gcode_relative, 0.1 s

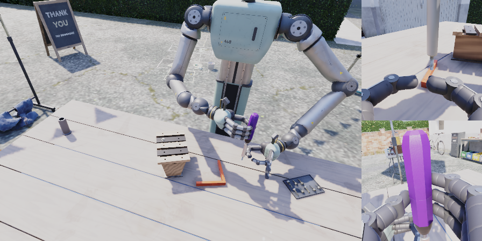R 527 125 284, 35 94 -1, 94 -35 0, 21, tips 0 -21 145, 23 18 146, 0 18 146, -23 18 146. L 516 165 120, 70 -71 -7, -71 -70 -10, 9, tips 0 15 129, 23 -98 133, 0 -12 130, -23 -98 133. Base. Camera 1213 66 807, -75 -24 -61, -33 94 3

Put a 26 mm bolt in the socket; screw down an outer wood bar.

T1 G91 G1 X-1.1 Y-16.4 Z8.1 A0.0 B0.0 C0.0 S6.5
T2 G91 G1 X-4.1 Y13.9 Z-3.5 A6.4 B-0.7 C-1.5 S4.4
T2 M100 (thumb) 0.0 -5.9 -2.0
T2 M100 (index) 0.0 0.1 1.0
T2 M100 (middle) 0.0 5.9 -3.0
T2 M100 (ring) 0.0 0.4 1.3
